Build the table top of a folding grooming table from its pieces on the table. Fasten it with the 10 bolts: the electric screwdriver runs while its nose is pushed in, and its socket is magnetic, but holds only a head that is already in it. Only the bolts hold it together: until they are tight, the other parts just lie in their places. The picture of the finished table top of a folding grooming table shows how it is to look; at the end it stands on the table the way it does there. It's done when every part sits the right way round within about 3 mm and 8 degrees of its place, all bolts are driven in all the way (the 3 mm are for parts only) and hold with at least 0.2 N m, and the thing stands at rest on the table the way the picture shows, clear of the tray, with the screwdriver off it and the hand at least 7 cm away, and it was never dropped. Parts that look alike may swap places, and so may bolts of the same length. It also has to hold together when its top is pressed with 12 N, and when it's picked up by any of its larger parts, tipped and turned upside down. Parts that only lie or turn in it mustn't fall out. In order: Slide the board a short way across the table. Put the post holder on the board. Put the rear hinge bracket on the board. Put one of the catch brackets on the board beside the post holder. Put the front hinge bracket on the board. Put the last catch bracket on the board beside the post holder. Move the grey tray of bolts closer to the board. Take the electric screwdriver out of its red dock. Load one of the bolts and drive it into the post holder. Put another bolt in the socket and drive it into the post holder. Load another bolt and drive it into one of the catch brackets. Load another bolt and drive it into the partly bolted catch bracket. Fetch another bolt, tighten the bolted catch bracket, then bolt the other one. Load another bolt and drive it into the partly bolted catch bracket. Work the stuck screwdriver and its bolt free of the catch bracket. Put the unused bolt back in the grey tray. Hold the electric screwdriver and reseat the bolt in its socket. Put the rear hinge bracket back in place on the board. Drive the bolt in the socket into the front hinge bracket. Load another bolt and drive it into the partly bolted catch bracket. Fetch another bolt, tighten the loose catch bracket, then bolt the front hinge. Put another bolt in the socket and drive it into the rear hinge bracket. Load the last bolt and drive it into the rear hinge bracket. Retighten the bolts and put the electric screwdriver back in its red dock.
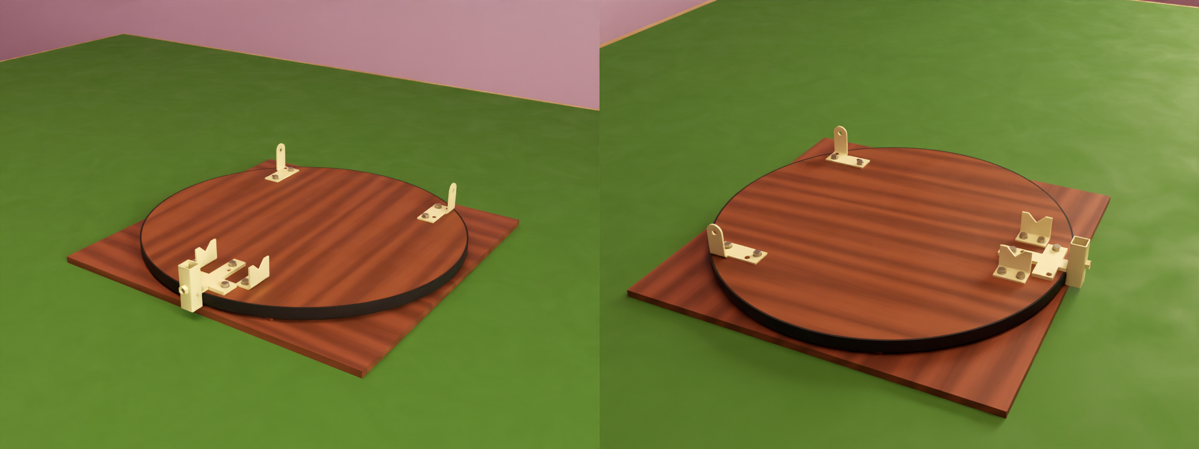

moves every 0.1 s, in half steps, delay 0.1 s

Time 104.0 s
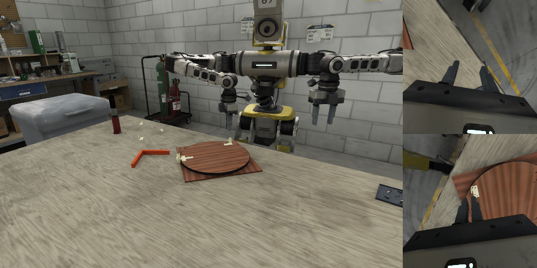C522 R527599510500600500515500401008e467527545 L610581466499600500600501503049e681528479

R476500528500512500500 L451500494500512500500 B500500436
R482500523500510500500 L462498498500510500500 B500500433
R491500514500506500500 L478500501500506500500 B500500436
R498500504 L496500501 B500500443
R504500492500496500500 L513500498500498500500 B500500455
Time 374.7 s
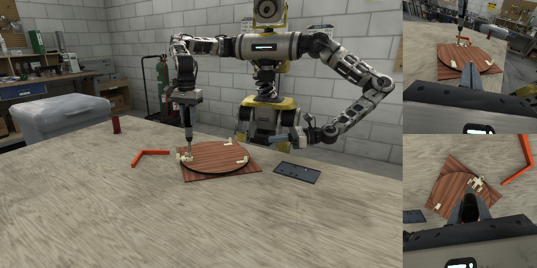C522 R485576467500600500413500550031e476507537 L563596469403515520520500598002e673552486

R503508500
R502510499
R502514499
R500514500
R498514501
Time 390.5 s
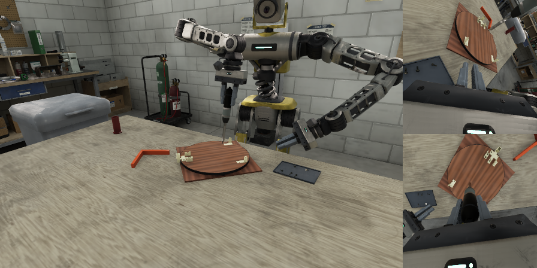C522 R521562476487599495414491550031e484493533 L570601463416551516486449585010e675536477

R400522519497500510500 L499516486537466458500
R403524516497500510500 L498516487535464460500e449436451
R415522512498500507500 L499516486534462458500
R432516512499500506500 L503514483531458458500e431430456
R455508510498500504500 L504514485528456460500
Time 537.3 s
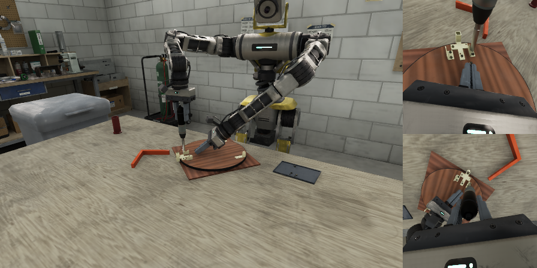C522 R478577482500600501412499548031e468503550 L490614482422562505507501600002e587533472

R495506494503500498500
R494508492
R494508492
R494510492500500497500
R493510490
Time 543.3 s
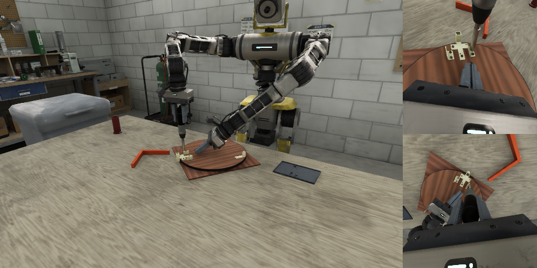C522 R476578480501600505412498547030e470505546 L490614482422562505507501600002e587534472

hold
hold
hold
R498506494
hold
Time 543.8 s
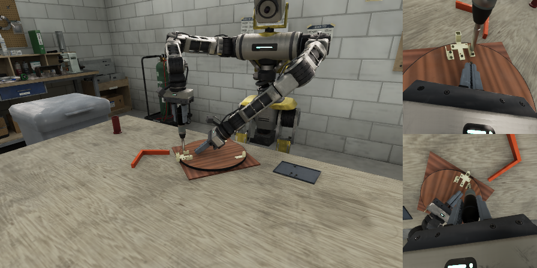C522 R476578480501600506412498547030e470505546 L490614482422562505507501600002e587534472

hold
hold
hold
hold
hold
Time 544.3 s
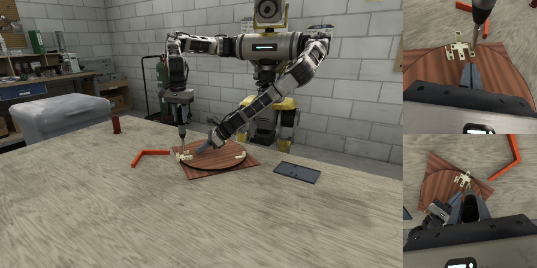C522 R476578480501600506412498547030e470505545 L490614482422562505507501600002e587534472

hold
hold
hold
R498506494498500497490
R496508495496500498490
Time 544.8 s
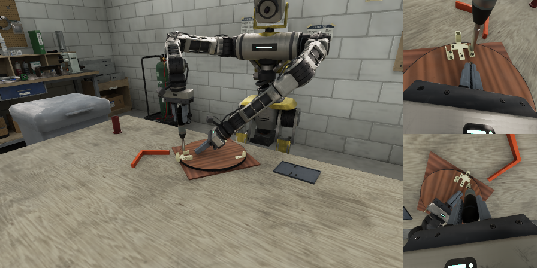C522 R476578480501600506412498547030e470505546 L490614482422562505507501600002e587534472

R496508495496500498490
hold
R496506495
R496506495498502497490
R496504495498502497490
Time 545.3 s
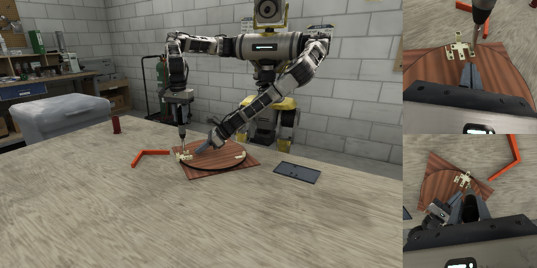C522 R476578480501600505412498547030e470505546 L490614482422562505507501600002e587534472

R496502495498500497490
R496500495
R495498496
R495496496495500496500
R492496499494500495490
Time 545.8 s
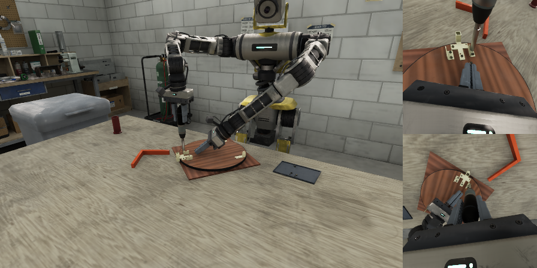C522 R476577480501600506412498547029e470505546 L490614482422562505507501600002e587533472

R492496499494502495490
R492496499494502495490
R490496500492500493490
R490496500492500493490
R491496501494500495490
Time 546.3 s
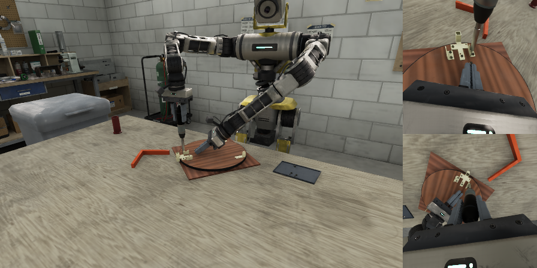C522 R476577481503600503412501547030e468505548 L490614482422562505507501600002e587534472

R490496503492500493500
R488498504491502491490
R488498504492502493490
R486498505492502493490
R484498505491500491490
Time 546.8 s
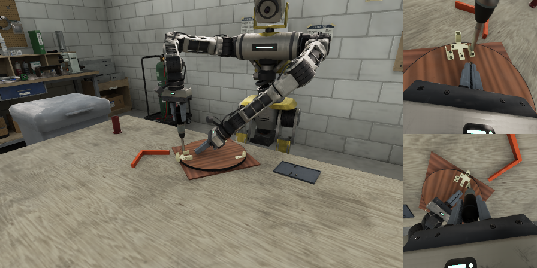C522 R475577481504600502412502547030e467505550 L490614482422562505507501600002e587534472

R485498506491500491500
R485498506491502491500
R483498507491502491500
R483498507491502491500
R483498507491502491500
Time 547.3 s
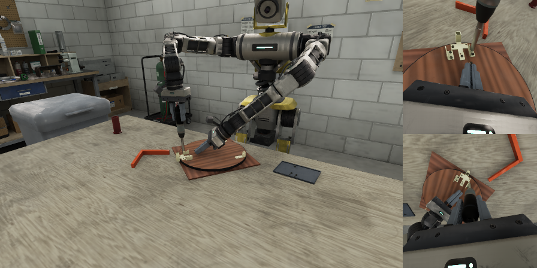C522 R474577482506600500412505547030e466505552 L490614482422562505507500600002e587534472

R486500508
R485498506
R489498505496500498500
hold
hold
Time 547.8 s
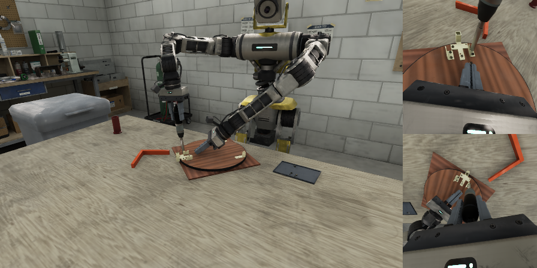C522 R473577484508600497412509547029e464506555 L490614482422562505507501600002e587534472

hold
hold
R488500504498502497490
R488500504498502497490
R490500503498500497490
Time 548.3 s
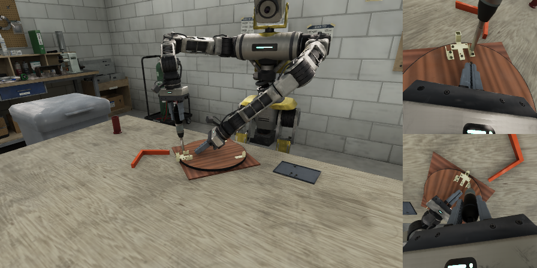C522 R473577484508600497412509547030e465506555 L490614482422562505507501600002e587534472

R490500503
hold
R488502504
R490500503
hold
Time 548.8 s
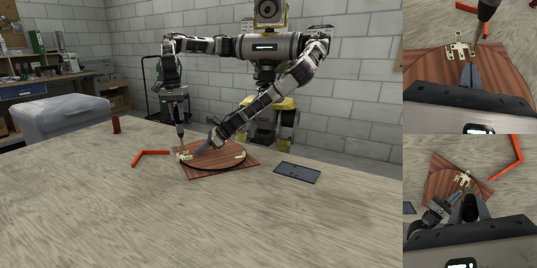C522 R473577484508600497412509546030e465506555 L490614482422562505507501600002e587534472

hold
R490500503498502497500
hold
R490504503
R488502501
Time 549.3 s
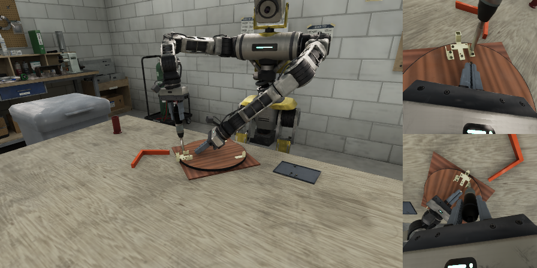C522 R473577484508600497412509547030e464506555 L490614482422562505507501600002e587534472

R490502503498502497490
R490502503498502497490
R490502503498500497490
R490502503498500497490
R490502503498502497490
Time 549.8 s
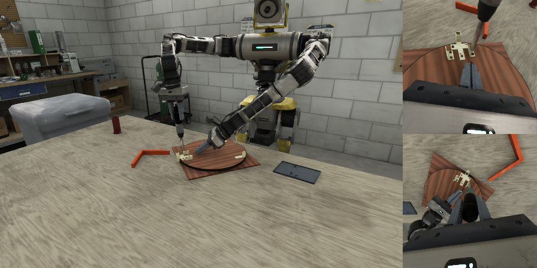C522 R473577484508600497412509547030e465506555 L490614482422562505507501600002e587534472

R490502503496502498490
R490502503498500497490
R488504501498500497490
R488504501498502497490
hold
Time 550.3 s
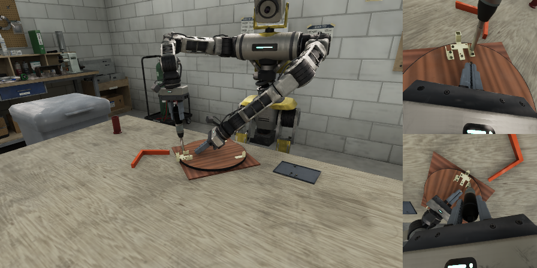C522 R473576484508600497412509547030e465506555 L490614482422562505507501600002e587534472

R488504504498502497490
R490504503498500497490
R490504503498500497490
R488504501498502497490
R490504503496502498490
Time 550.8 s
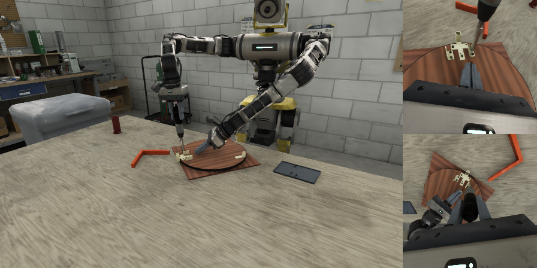C522 R473576484508600497412509546030e465506555 L490614482422562505507501600002e587534472

R490504503496502498490
R488504501498502497490
hold
R490506503498500497500
R488506504
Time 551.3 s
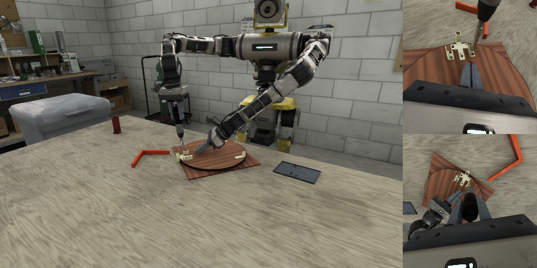C522 R473576483508600497412508547030e465506555 L490614482422562505507501600002e587534472

R488508504
R490506503
R490506503
hold
R490506503498502497490
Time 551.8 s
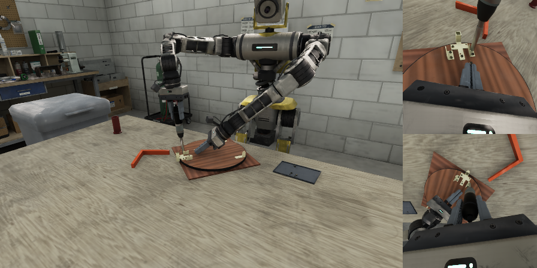C522 R473576484508600497412509547029e465506555 L490614482422562505507501600002e587534472

R490506503498502497490
R490506503498502497490
R486508505498502497490
hold
hold
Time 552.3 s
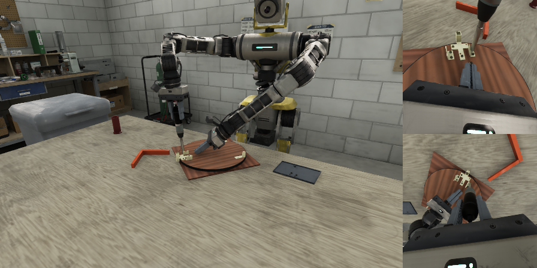C522 R473576483508600497412509547030e465506555 L490614482422562505507501600002e587534472

hold
hold
L506540501
hold
hold
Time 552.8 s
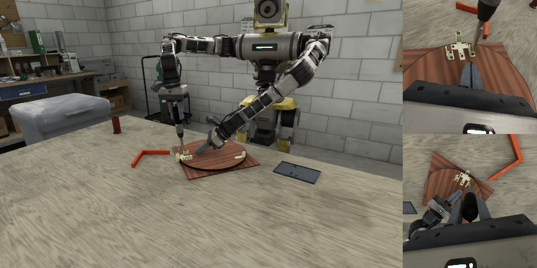C522 R473576483508600498412508547030e465506555 L490614482422562505507501600002e587534472

hold
hold
hold
hold
R490508503496500498500
